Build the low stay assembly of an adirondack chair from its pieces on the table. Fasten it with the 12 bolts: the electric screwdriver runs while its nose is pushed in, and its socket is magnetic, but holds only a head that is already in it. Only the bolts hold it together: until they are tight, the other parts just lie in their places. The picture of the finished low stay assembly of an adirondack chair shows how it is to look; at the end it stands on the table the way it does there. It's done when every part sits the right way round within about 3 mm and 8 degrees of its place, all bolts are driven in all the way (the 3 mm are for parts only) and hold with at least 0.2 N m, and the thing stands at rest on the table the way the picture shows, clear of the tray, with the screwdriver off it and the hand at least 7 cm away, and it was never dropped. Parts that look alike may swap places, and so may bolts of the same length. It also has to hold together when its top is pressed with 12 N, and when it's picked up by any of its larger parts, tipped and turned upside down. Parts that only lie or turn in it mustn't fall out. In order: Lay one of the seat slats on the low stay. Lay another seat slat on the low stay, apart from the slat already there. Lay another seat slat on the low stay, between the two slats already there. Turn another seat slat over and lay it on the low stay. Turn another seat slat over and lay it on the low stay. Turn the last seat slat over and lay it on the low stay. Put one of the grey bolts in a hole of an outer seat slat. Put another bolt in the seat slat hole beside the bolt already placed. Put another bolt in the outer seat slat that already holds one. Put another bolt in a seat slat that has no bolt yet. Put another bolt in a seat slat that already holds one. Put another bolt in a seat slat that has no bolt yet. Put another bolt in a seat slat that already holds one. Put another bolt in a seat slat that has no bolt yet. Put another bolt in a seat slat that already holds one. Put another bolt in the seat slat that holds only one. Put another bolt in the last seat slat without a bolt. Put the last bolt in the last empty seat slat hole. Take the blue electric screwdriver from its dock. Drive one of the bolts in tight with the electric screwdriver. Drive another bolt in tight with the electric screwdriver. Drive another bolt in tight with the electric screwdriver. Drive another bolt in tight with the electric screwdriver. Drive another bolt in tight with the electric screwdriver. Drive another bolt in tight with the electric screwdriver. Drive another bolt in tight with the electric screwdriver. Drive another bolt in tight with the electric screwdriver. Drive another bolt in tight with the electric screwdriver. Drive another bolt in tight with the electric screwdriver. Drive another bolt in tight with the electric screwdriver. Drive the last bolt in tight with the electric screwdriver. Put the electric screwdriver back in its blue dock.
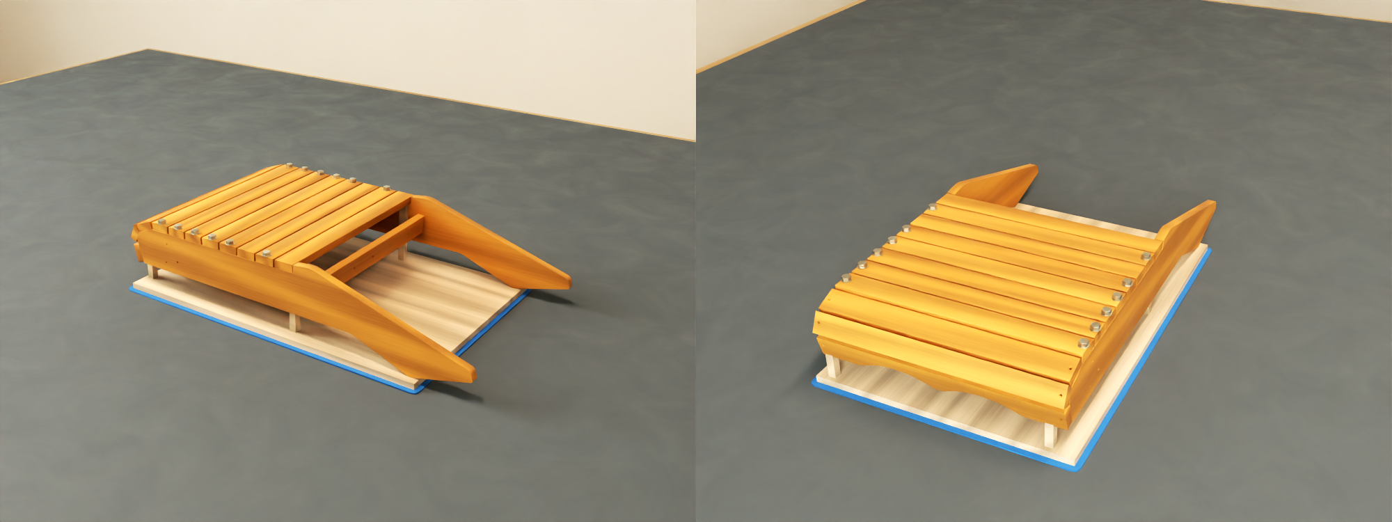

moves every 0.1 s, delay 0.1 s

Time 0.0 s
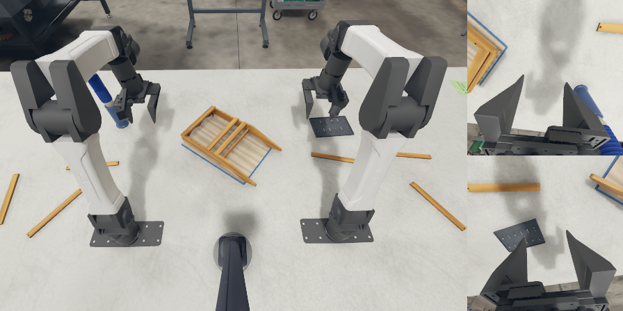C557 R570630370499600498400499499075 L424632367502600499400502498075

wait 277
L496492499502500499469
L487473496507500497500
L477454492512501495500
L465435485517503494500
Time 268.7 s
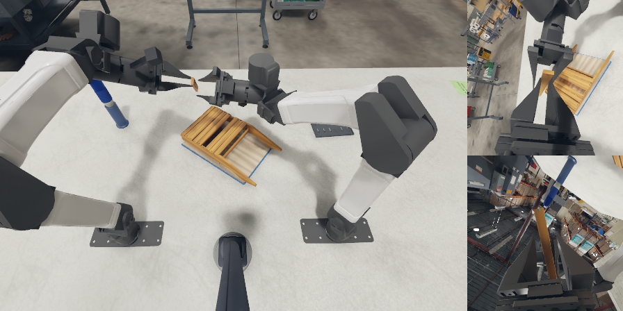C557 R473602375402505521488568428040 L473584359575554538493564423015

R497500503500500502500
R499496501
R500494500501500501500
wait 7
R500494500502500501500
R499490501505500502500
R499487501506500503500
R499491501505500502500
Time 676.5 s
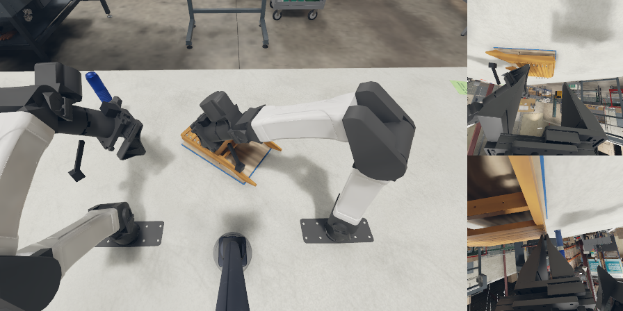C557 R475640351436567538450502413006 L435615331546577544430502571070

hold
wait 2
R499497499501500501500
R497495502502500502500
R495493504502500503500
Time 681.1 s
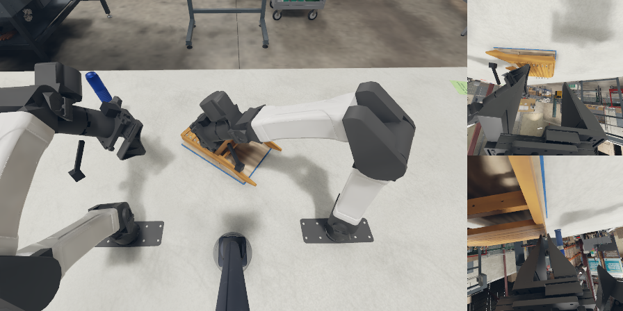C557 R475640351436566538450502413010 L435615331546577544430502571070

hold
hold
hold
hold
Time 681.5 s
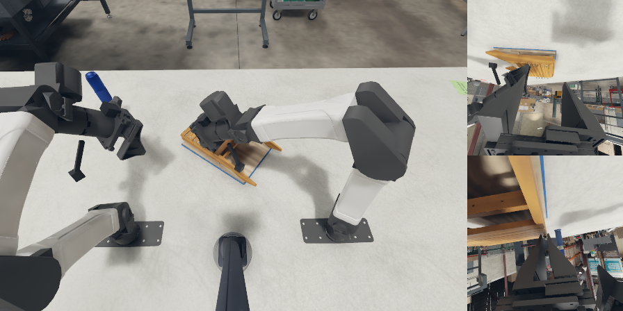C557 R475640351436566538450502413010 L435615331546577544430502571070

hold
hold
hold
hold
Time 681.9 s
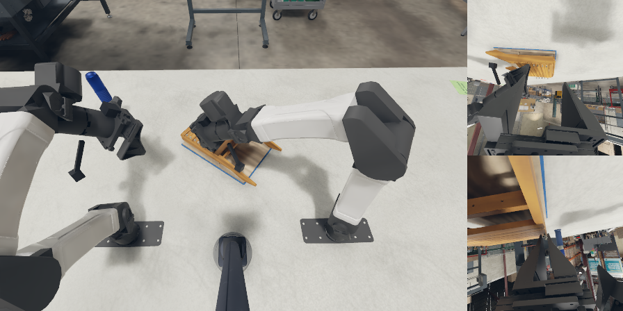C557 R475640351436566538450502413010 L435615331546577544430502571070

hold
hold
hold
hold
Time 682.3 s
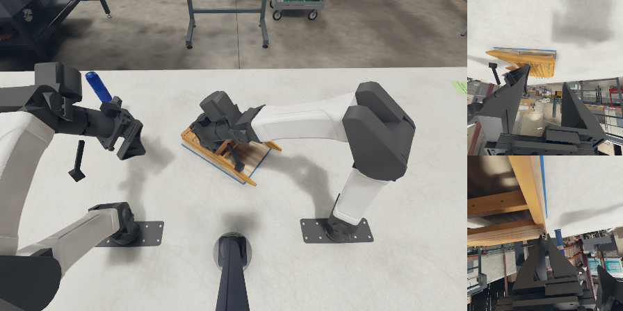C557 R475640351436566538450502413010 L435615331546577544430502571070

hold
hold
hold
hold
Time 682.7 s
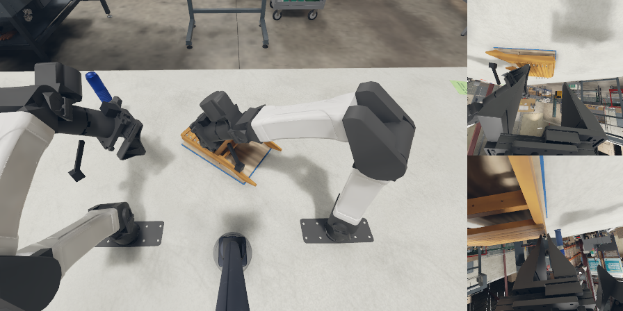C557 R475640351436566538450502413010 L435615331546577544430502571070

hold
hold
hold
hold
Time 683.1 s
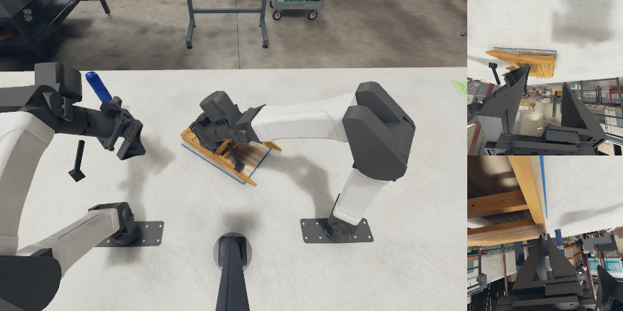C557 R475640351436566538450502413010 L435615331546577544430502571070

hold
hold
hold
hold
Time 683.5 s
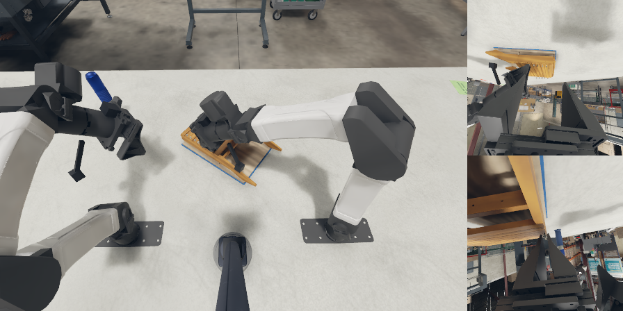C557 R475640351436566538450502413010 L435615331546577544430502571070

hold
hold
hold
hold
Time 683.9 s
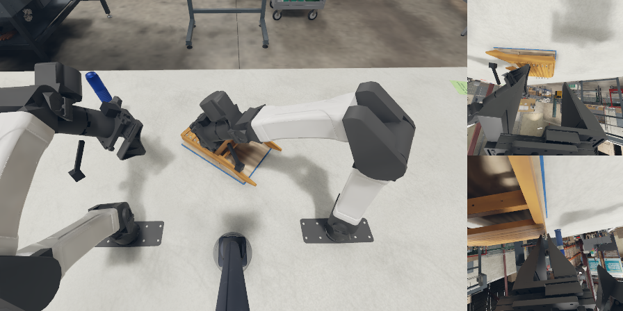C557 R475640351436566538450502413010 L435615331546577544430502571070

hold
hold
hold
hold
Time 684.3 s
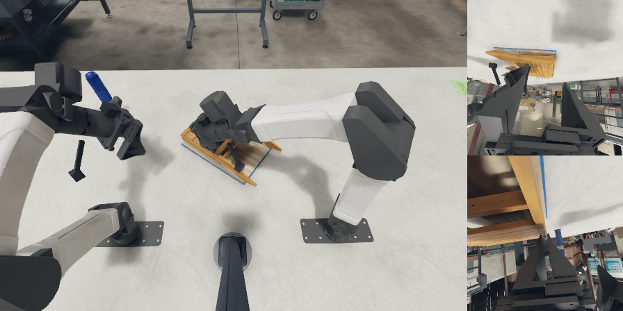C557 R475640351436566538450502413010 L435615331546577544430502571070

hold
hold
hold
hold
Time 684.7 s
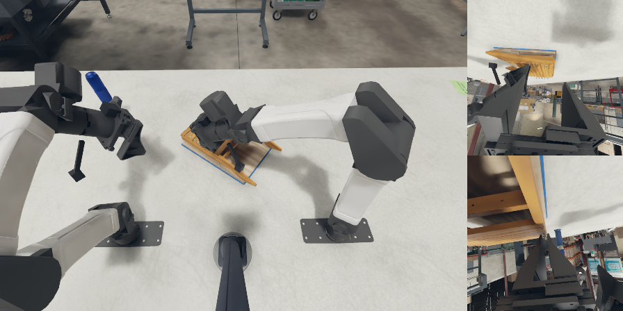C557 R475639351436566538450502413010 L435615331546577544430502571070

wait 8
R499496501
R501480505500501500500
R505461510500502500504
R511459520497503497500
R519465532495504495500
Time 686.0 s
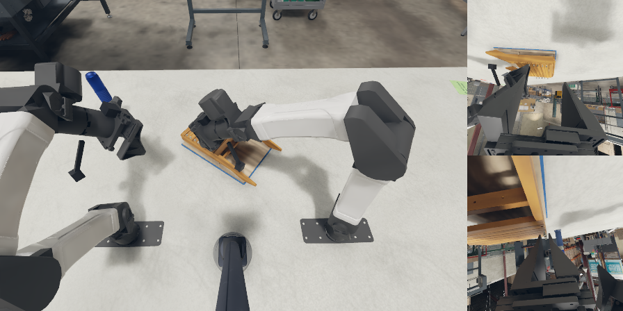C557 R475636352437567538449501414014 L435615331546577544429502571070

R532477546493507493500
R546495554491509492500
R554512553488510489500
R558523549486511488500
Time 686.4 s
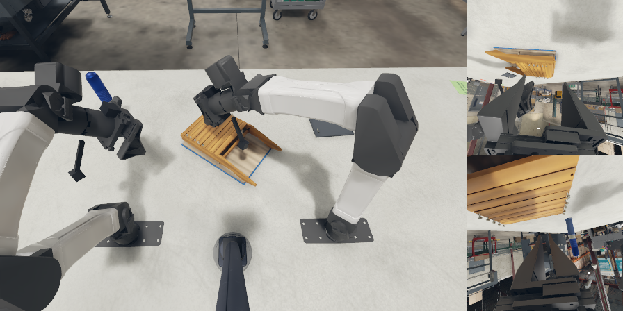C557 R483626369442569543440500420014 L435615331546577544429502571070

R561525543485510488500
R562521540485510490500
R563517537485510491500
R564516534484510492500
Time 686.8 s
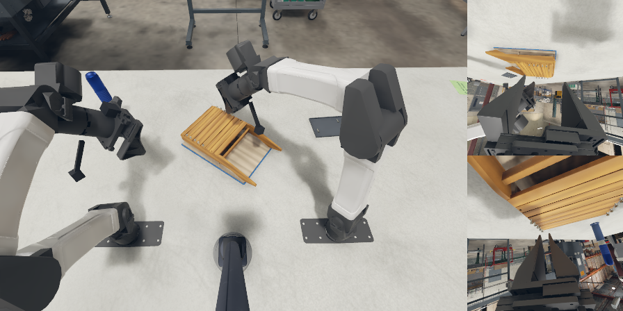C557 R500632383454578542430497429014 L435615331546577544429502571070

R566518529483510491500
R568522523482510491500
R571523518481510491500
R574522514480510492500
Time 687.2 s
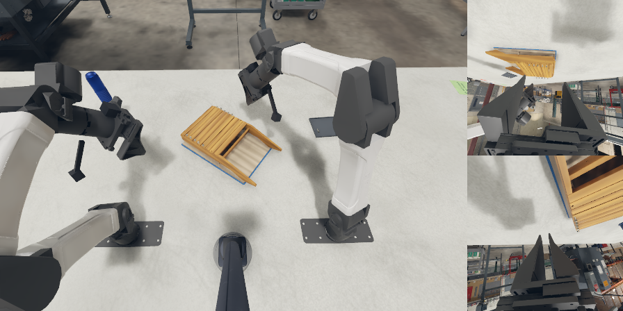C557 R519635394465586538421495439014 L435615331546577544430502571070

R578520510481511491500
R581518507481512490500
R582517501481512490500
R581516496481512490500
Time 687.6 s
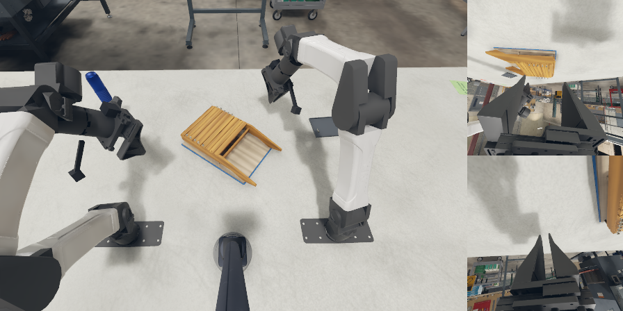C557 R541639399476592529413493451014 L435615331546577544430502571070

R582516493481511490500
R582515490481511491500
R583514486482511491500
R584512482482511491500
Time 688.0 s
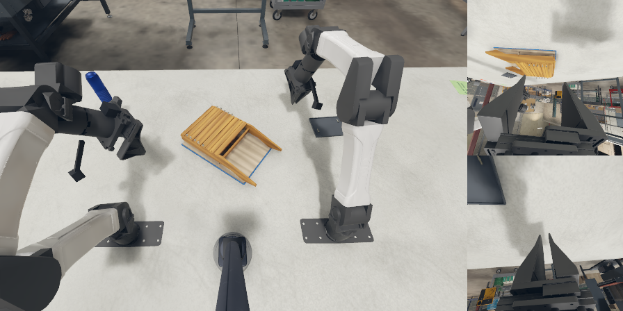C557 R560641400484597520408493463014 L435615331546577544429502571070

R583512476483511491500
R582511474483511492500
R579510472483510492500
R575509473484509492500
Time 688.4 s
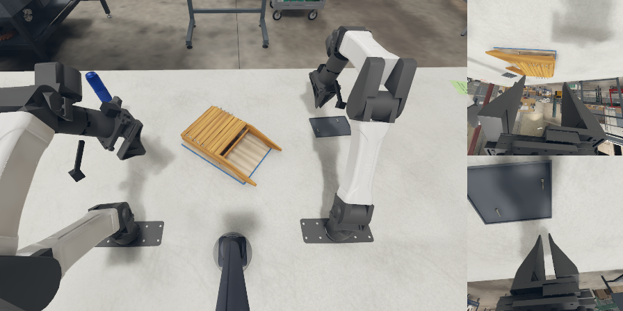C557 R585643395493599508403495478014 L435615331546577544429502571070

R564520478487508493500
R550531484491506494500
R530529493497503497500
R514523502502501498500
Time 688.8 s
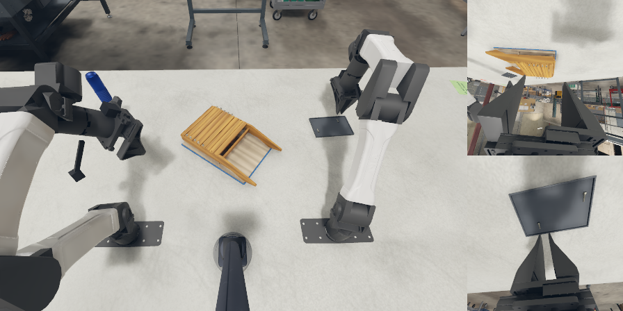C557 R602647390499600501401499487014 L435615331546577544430502571070

R504517505504500499500
R500512507504499500500
R500507506503499500500
R500505504501499500500
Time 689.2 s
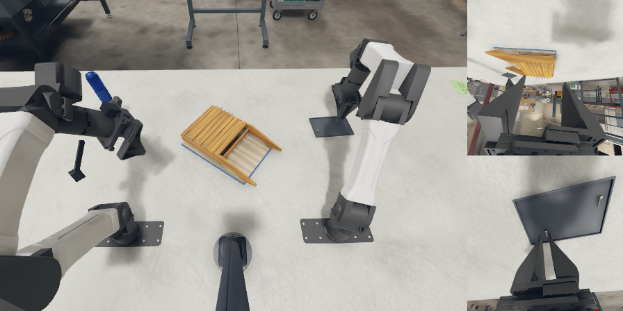C557 R602652390499600501401499488014 L435615331546577544430502571070

R500504502
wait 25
R499506499498501501500
R497513494495503501500
R497517492493505502500
R496518492
R497515494495504501500
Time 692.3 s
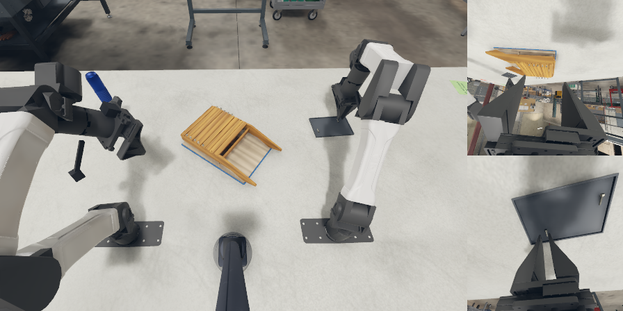C557 R602653390500600500400500490014 L435615331546577544429502571070

R499507498498502500500
R500500501501501500500
hold
R500499501
hold
R500499501
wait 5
R500505500499500500500
R499514497497500501500
R499518496496500501500
R499519496
R499516497
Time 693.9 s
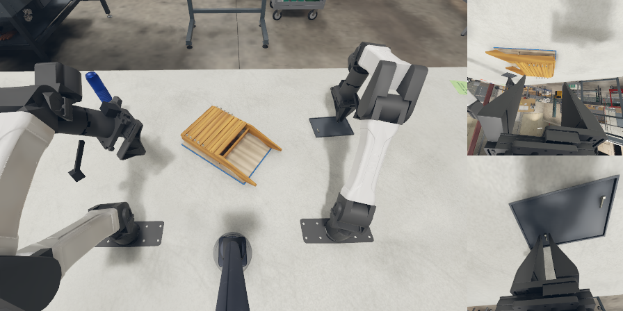C557 R602654390499600499400499490014 L435615331546577544429502571070

R500510499498500501500
R500506499
hold
hold
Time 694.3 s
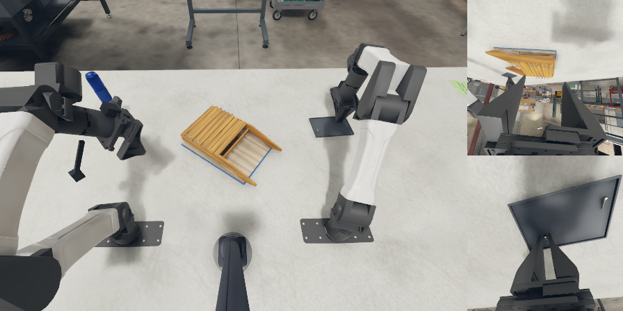C557 R602656390498600498400498490014 L435615331546577544429502571070

hold
hold
hold
R499509499498500501500
R499515497497500501500
R498516497496500501500
R498515497
R498511498497500501500
R499505500499500500500
R499504501
R499503501
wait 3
R500504501499500500486
hold
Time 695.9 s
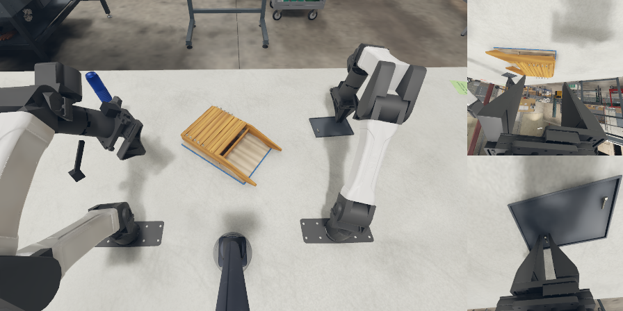C557 R602656390499600498400499490006 L435615331546577544429502571070

R499504500
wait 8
R499489498500503500500
R498465494501507500500
R499459488501519500500
R500465484502535499500
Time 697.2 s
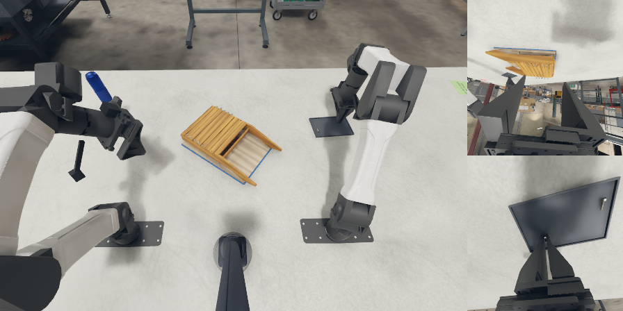C557 R602655389498600496400498492006 L435615331546577544429502571070

R501473480502548498500
R504480476502558498500
R504487474501562499500
R503491477501562498500
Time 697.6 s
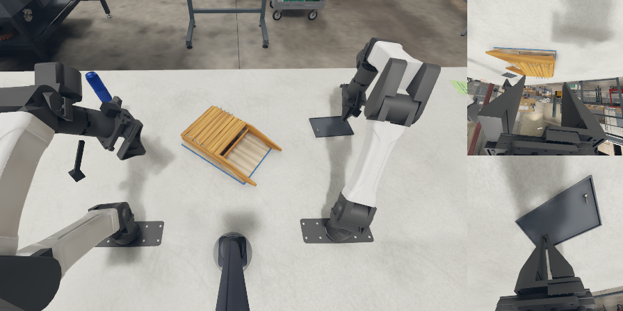C557 R603648381498600495406500533006 L435615331546577544429502571070

R502490481503561498500
R502488485504560497500
R503488486504559496500
R504490487504559496500
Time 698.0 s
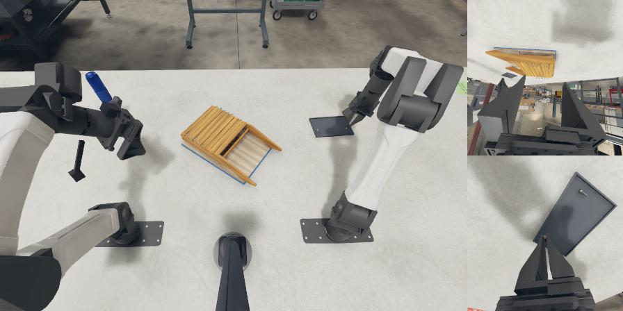C557 R603648374497600494429502570006 L435615331546577544429502571070

R505493487503559497500
R505496485503559497500
R506497485503559497500
R507497486503559497500
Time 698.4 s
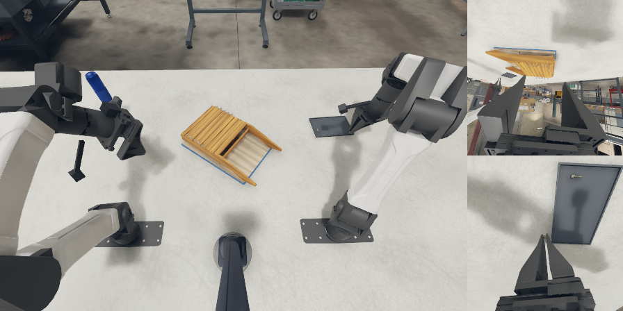C557 R604648367497600495476505597006 L435615331546577544429502571070

R508498486503559497500
R509499487503559497500
R510502485502558497500
R510504483502557497500
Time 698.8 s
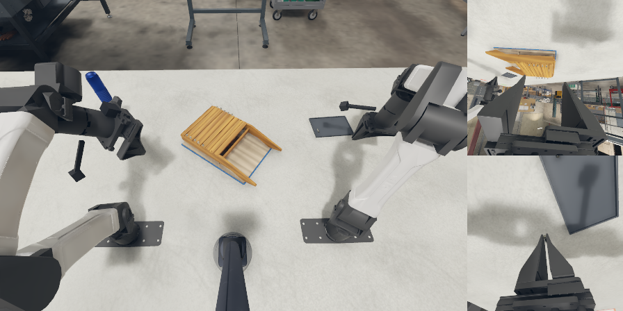C557 R605648362497600495519505598006 L435615331546577544429502571070

R510507485502551497500
R511510489504543497500
R510515495
R509521501504516497500
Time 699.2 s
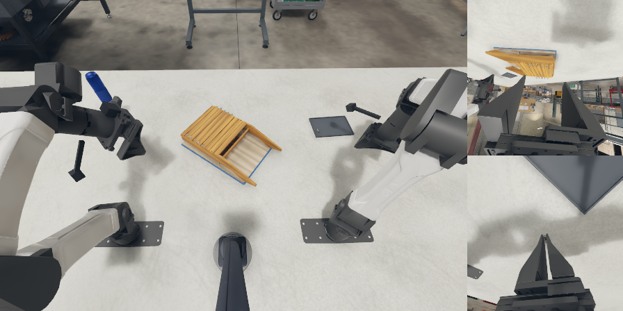C557 R606651355496600495558506581006 L435615331546577544429502571070

R507521505504506498500
R505515506504501498500
R504509506
R503503505502499499500
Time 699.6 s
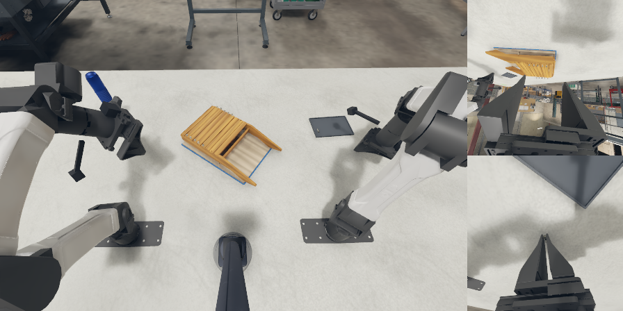C557 R608655355498600498565503576006 L435615331546577544429502571070

R502500503
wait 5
R500504500500500501500
R499509499498500502500
R499512498497500502500
R499513498
R500510499
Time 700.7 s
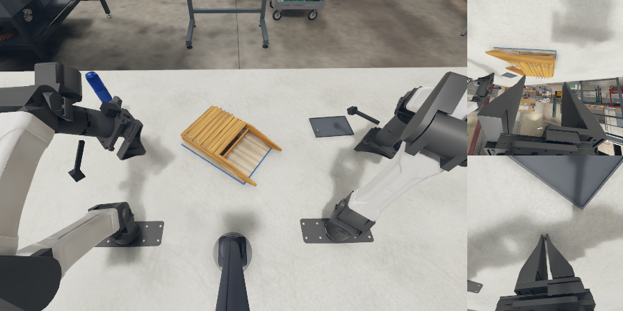C557 R608656356499600498564502576006 L435615331546577544429502571070

R501504500
R501503500500500500500
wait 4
R501503500500500500514
R501503500500500500506
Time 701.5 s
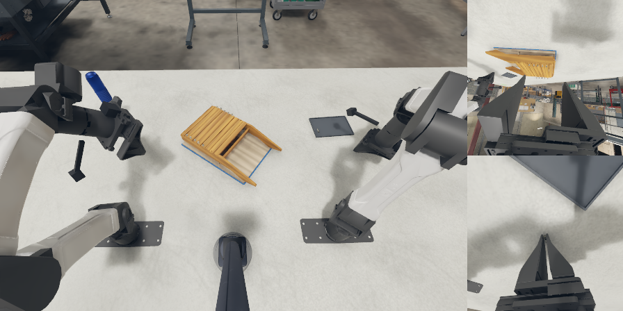C557 R608657356498600497564503576017 L435615331546577544429502571070

hold
hold
hold
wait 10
R501503500500500500508
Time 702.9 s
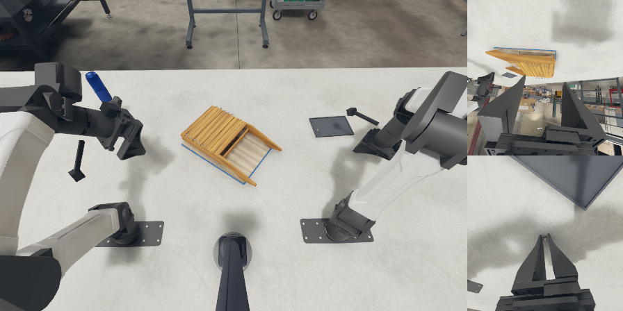C557 R608657356498600497564503576012 L435615331546577544429502571070

R500491499499496499500
R499476496498490498500
R496474492496477497500
R495479488494462497500
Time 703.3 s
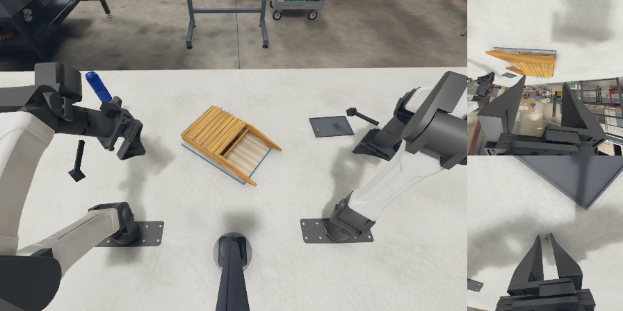C557 R607655355498600495561505579020 L435615331546577544429502571070

R492483484493450498500
R489487480492442499500
R490488478491440500500
R493488480491440500500
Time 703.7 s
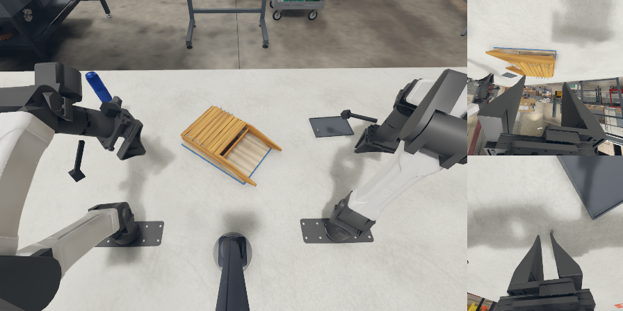C557 R605652352502600490524509597020 L435615331546577544429502571070

R496488481491440501500
R498489483491441502500
R500490485490441503500
R502491487490442504500
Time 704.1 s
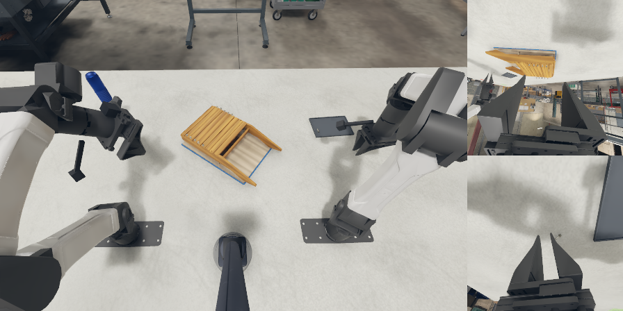C557 R603649348507599487476515596020 L435615331546577544429502571070

R503493489490442505500
R504495491489442506500
R506496494489443507500
R507496497489443507500
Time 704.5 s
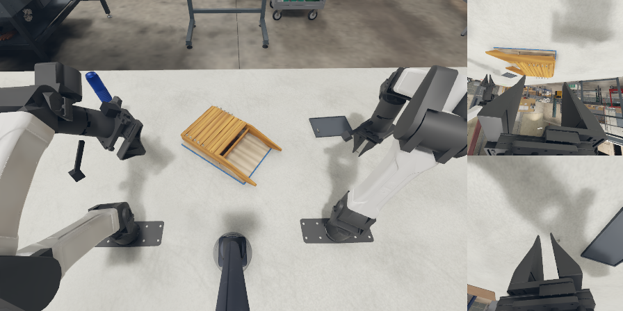C557 R603647345510598484434519573020 L435615331546577544429502571070

R509498500489443507500
R510499502489443507500
R511501506489442507500
R512503510488443506500
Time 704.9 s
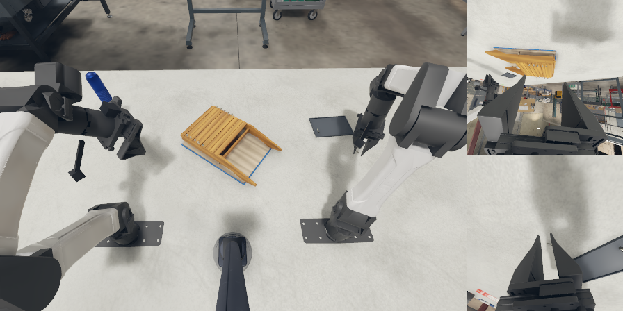C557 R604647346512597481407518533020 L435615331546577544429502571070

R513505513488443505500
R514506515487443505500
R514507518486444504500
R515509522486444503500
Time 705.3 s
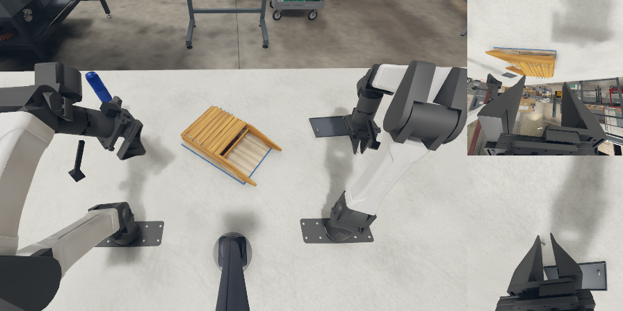C557 R605648348516596478402513485020 L435615331546577544429502571070

R515510526485444502500
R514511527485445501500
R512510527486451501500
R511508525488459500500
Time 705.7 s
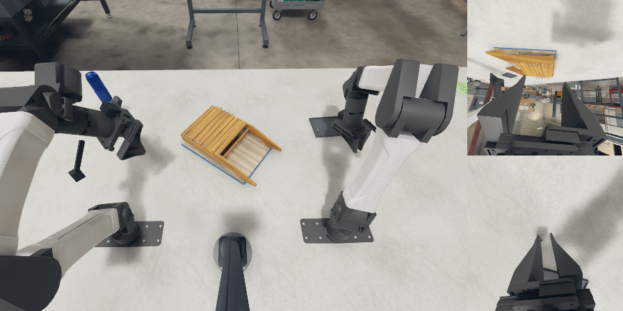C557 R607651352523594475416506446020 L435615331546577544429502571070

R509506521491469499500
R507505517494479499500
R504504511495486498500
R502504505495491499500
